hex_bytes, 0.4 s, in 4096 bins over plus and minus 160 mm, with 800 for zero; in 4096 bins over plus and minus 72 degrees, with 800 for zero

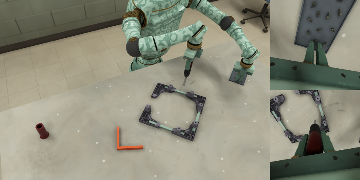R 279 804 875, 0 100 0, 51 0 86, 32. L 667 1063 1027, 0 100 -1, 92 0 -39, 7. Base. Camera 1086, 0 75 66, 100 0 0

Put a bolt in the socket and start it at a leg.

800800800800800800FFF7FB807826800800800EBF800800800
